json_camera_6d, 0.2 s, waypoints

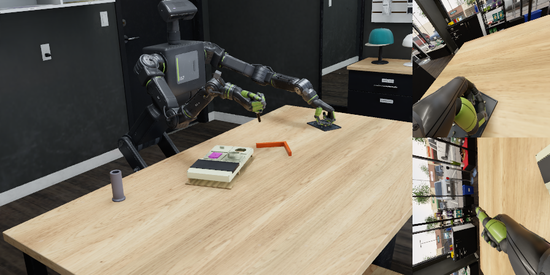R 236 -167 1806, 96 -25 -12, 16 86 -48, 0, tips 66 95 80, 22 44 79, 5 41 78, -11 40 78, -30 51 79. L 572 -52 2276, 4 100 6, -97 3 25, 0, tips 18 -39 106, 19 -52 107, 7 -44 67, -10 -41 60, -21 -40 54. Base. Camera 731, -6 -94 -32
{"right": {"position": [0.236, -0.167, 1.806], "rotation": [-0.223, -0.438, -0.871, 0.164, 0.864, -0.476], "gripper": 0.000, "thumb": [0.066, 0.095, 0.080], "index": [0.022, 0.044, 0.079], "middle": [0.005, 0.041, 0.078], "ring": [-0.011, 0.040, 0.078], "little": [-0.030, 0.051, 0.079]}, "left": {"position": [0.572, -0.052, 2.276], "rotation": [-0.243, 0.066, -0.968, -0.969, 0.026, 0.245], "gripper": 0.000, "thumb": [0.018, -0.039, 0.106], "index": [0.019, -0.052, 0.107], "middle": [0.007, -0.044, 0.067], "ring": [-0.010, -0.041, 0.060], "little": [-0.021, -0.040, 0.054]}, "base": [0.000, 0.000, 0.000]}

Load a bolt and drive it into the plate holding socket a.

{"right": {"position": [0.237, -0.167, 1.806], "rotation": [-0.220, -0.436, -0.872, 0.162, 0.866, -0.474], "gripper": 0.000, "thumb": [0.064, 0.096, 0.080], "index": [0.022, 0.044, 0.076], "middle": [0.005, 0.042, 0.073], "ring": [-0.011, 0.041, 0.076], "little": [-0.030, 0.051, 0.078]}, "left": {"position": [0.571, -0.057, 2.276], "rotation": [-0.242, 0.066, -0.968, -0.969, 0.025, 0.244], "gripper": 0.000, "thumb": [0.017, -0.040, 0.105], "index": [0.019, -0.050, 0.106], "middle": [0.006, -0.044, 0.068], "ring": [-0.010, -0.041, 0.060], "little": [-0.021, -0.040, 0.054]}, "base": [0.000, 0.000, 0.000]}
